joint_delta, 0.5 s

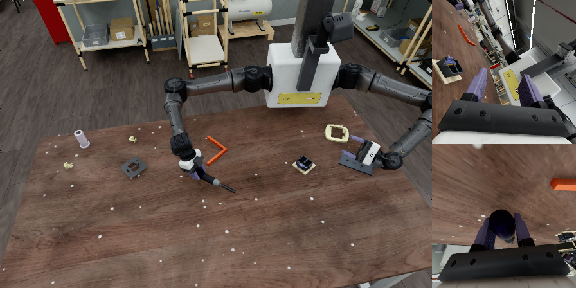R joints 77 84 -78 98 105 -74 -48, 464 -499 837, 19 32 -93, -86 51 0, 38. L joints 97 56 -120 111 22 65 -70, 404 145 928, -36 -91 21, -49 37 79, 61. Torso joints 159. Base. Camera 1165 -409 1824, -66 -1 -75, 1 100 -2

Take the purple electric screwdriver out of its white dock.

R497512499510504503497463 L497504498514500492494500 B554510548
